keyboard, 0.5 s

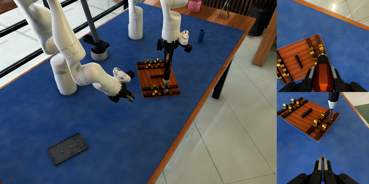R -35 752 750, 46 78 43, 68 1 -74, 2. L 138 654 862, 1 100 -1, -23 0 -97, 30. Camera 1617, 0 70 72, 100 0 0

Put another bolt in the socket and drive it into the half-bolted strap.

R> d3 w4 x2 L> x30
